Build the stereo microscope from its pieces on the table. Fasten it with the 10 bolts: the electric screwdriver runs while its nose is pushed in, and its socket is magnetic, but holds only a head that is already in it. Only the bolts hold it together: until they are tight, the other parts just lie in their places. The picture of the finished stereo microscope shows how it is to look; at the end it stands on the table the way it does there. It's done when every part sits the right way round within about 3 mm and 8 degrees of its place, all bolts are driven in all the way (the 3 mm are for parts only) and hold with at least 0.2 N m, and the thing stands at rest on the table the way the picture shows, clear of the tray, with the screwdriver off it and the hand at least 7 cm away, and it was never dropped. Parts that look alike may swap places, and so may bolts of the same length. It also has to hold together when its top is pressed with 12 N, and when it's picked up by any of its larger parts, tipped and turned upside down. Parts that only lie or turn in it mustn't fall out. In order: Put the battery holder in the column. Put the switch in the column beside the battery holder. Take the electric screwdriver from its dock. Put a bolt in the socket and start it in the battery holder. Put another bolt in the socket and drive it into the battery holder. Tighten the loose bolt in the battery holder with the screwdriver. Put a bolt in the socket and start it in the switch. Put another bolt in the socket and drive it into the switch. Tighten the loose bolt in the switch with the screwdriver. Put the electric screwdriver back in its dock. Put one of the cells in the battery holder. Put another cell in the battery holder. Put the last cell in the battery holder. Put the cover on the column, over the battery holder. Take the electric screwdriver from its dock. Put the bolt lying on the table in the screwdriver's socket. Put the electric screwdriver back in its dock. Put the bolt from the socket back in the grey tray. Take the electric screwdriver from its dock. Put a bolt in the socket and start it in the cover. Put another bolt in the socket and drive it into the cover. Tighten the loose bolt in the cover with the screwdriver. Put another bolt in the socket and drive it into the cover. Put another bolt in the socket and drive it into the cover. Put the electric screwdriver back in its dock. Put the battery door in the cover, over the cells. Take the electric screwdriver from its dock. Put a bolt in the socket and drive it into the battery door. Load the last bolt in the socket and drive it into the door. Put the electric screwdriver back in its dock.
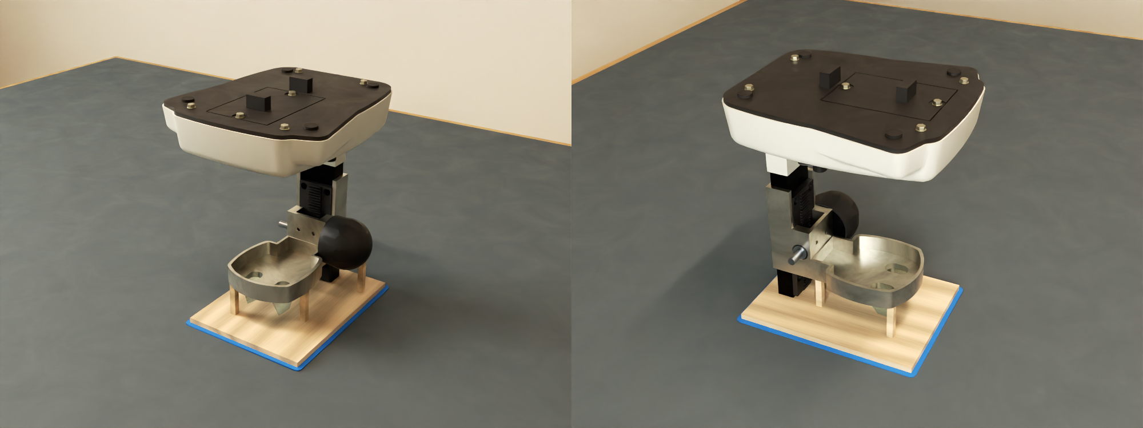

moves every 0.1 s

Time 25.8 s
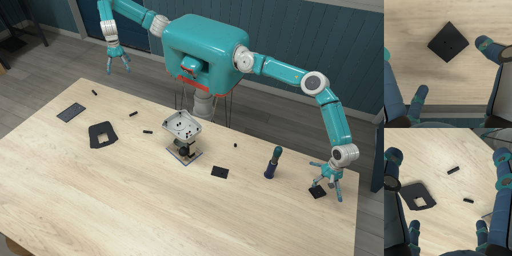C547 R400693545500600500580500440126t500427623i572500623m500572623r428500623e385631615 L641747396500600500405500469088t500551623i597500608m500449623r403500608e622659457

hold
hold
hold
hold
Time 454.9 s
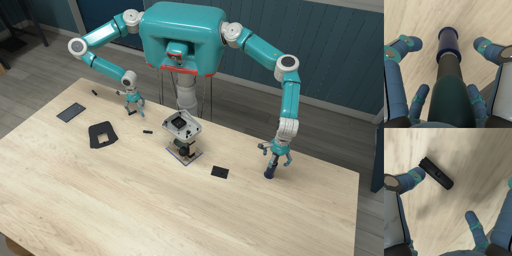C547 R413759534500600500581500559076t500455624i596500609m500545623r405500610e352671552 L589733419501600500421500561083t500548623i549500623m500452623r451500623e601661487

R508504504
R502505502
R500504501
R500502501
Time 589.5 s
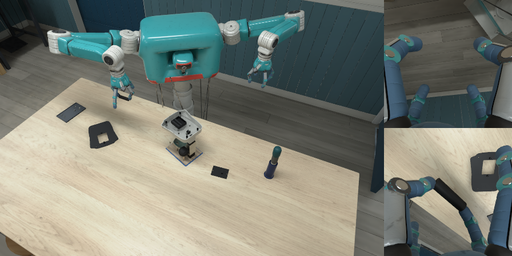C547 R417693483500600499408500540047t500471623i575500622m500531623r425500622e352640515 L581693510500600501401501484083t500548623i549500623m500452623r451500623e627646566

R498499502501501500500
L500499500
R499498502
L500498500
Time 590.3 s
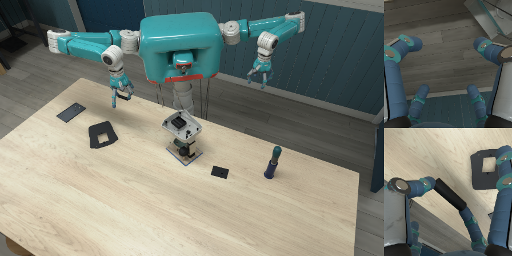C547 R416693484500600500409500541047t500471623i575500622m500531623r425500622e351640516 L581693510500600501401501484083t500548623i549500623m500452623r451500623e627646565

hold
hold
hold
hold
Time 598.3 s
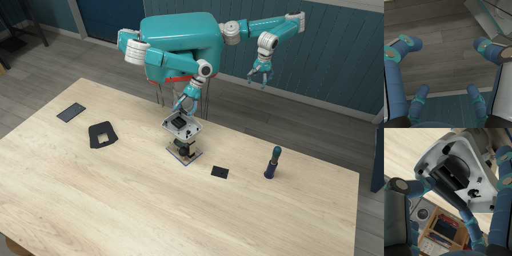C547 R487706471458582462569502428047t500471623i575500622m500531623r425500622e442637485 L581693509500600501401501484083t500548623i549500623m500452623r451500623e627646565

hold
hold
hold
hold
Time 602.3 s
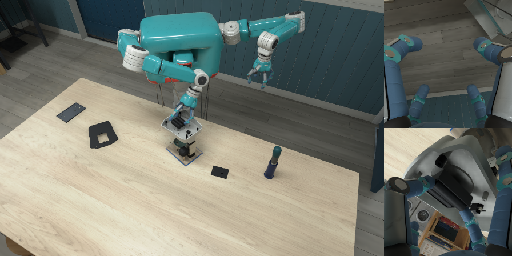C547 R483716467458583462569502427051t500469623i575500622m500533623r425500622e440642483 L581693509500600501401501484083t500548623i549500623m500452623r451500623e627646565

Rm500503500
Ri501500499r499500499
Rt500499500i511500494r489500494
Rt500499500i514500492r486500492
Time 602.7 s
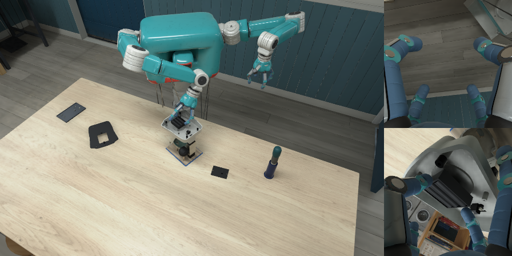C547 R483716467458583462569502427056t500466623i577500621m500535623r423500621e440642483 L581693509500600501401501484083t500548623i549500623m500452623r451500623e627646565

Rt500499500i515500491
Rt500499500i512500491r489500492
Ri509500494r491500493
hold
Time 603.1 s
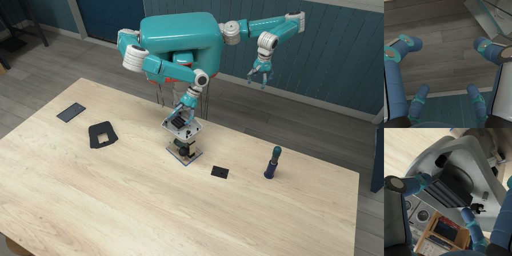C547 R483716467458583462569502427058t500465623i593500611m500536623r408500612e440642483 L581693509500600501401501484083t500548623i549500623m500452623r451500623e627646565

Ri503500497
Rr498500498
Ri501500499
hold
hold
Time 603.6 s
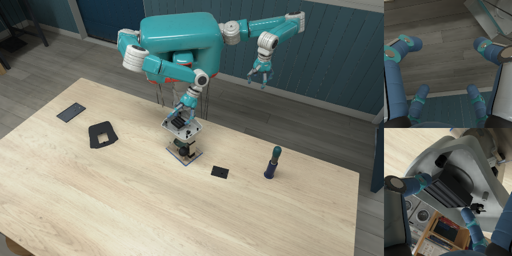C547 R483716467458583462569502427058t500465623i596500608m500536623r404500608e440642483 L581693509500600501401501484083t500548623i549500623m500452623r451500623e627646565

hold
hold
hold
hold
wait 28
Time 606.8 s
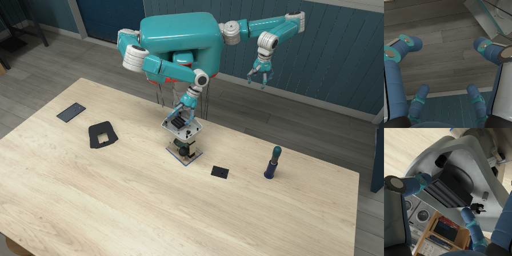C547 R483716467458583462569502427058t500465623i596500608m500536623r404500608e440642483 L581693509500600501401501484083t500548623i549500623m500452623r451500623e627646565

hold
hold
hold
hold
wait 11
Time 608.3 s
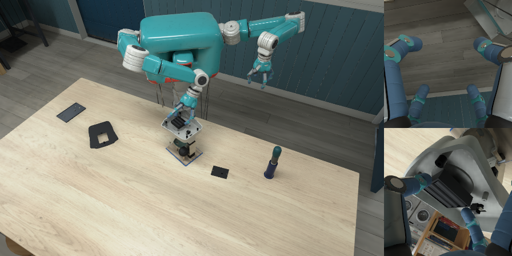C547 R483716467458583462569502427058t500465623i596500608m500536623r404500608e440642483 L581693509500600501401501484083t500548623i549500623m500452623r451500623e627646565

hold
hold
hold
hold
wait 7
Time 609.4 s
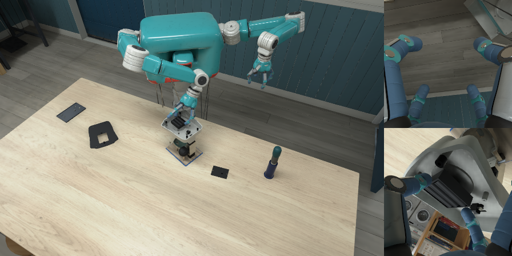C547 R483716467458583462569502427058t500465623i596500608m500536623r404500608e440642483 L581693509500600501401501484083t500548623i549500623m500452623r451500623e627646565

hold
hold
hold
hold
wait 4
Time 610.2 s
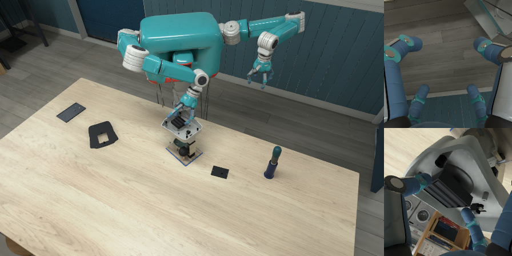C547 R483716467458583462569502427058t500465623i596500608m500536623r404500608e440642483 L581693509500600501401501484083t500548623i549500623m500452623r451500623e627646565

hold
hold
hold
hold
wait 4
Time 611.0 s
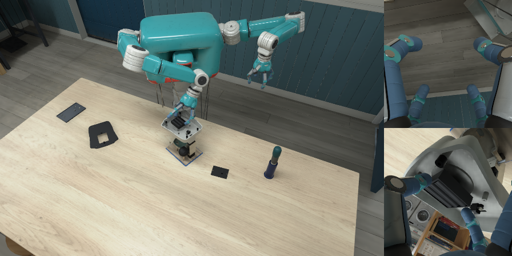C547 R483716467458583462569502427058t500465623i596500608m500536623r404500608e440642483 L581693509500600501401501484083t500548623i549500623m500452623r451500623e627646565

hold
hold
hold
hold
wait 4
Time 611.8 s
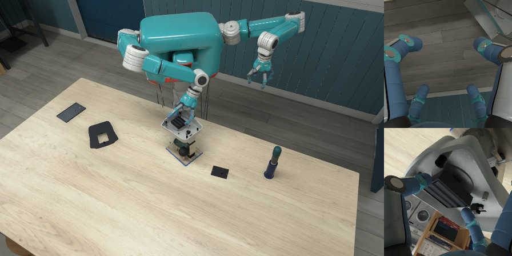C547 R483716467458583462569502427058t500465623i596500608m500536623r404500608e440642483 L581693509500600501401501484083t500548623i549500623m500452623r451500623e627646565

hold
hold
R500495501
R501490502
R504481505
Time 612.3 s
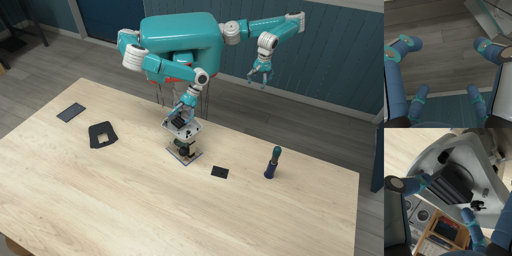C547 R484714468458583463569502427058t500465623i596500608m500536623r404500608e440642483 L581693509500600501401501484083t500548623i549500623m500452623r451500623e627646565

R505474507
R500471508500500499500
R492472508501500498500
R477477508504500496500
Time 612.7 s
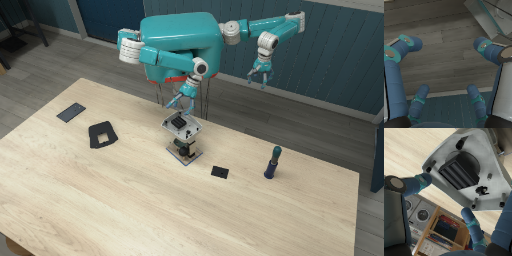C547 R482702471460584463569501428058t500465623i596500608m500536623r404500608e437635484 L581693509500600501401500484083t500548623i549500623m500452623r451500623e627646565

R463483508507500493500
R452487508508500491500e437488497
R447489508508500491500
R445492509508501491500
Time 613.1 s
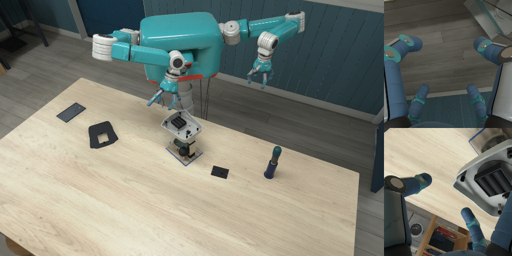C547 R462698474472592473569501428058t500465623i596500608m500536623r404500608e411630483 L581693509500600501401500484083t500548623i549500623m500452623r451500623e627646565

R445494509509501491500
R446493508509500491500
R447492508508500491500
R446492509508500492500e434504538
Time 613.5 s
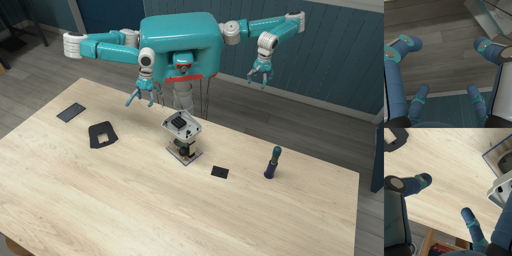C547 R439696478485598486569500428058t500465623i596500608m500536623r404500608e379632492 L581694509500600501401500484083t500548623i549500623m500452623r451500623e627646565

R446493509508500491500
R447492508508500491500
R450491507508501492500
R462492506506500494500
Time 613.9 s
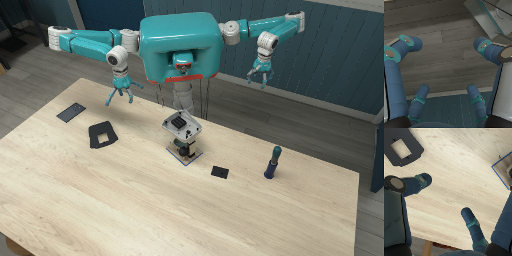C547 R419693481497600496569500428058t500465623i596500608m500536623r404500608e355635512 L581693509500600501401501484083t500548623i549500623m500452623r451500623e627646565

R475495504504500496500
R488497502
hold
hold
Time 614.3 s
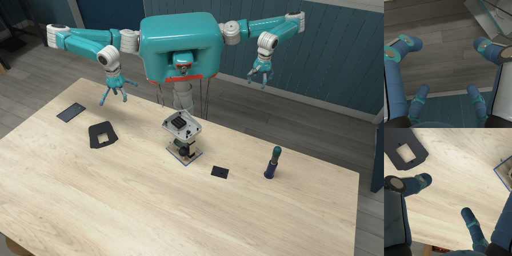C547 R412692482500600500569499428058t500465623i596500608m500536623r404500608e350636519 L581693509500600501401501484083t500548623i549500623m500452623r451500623e627646565

hold
hold
R499498501 L499498499 B500500495
R495498504500502500500 L496498495500501500500 B500500484
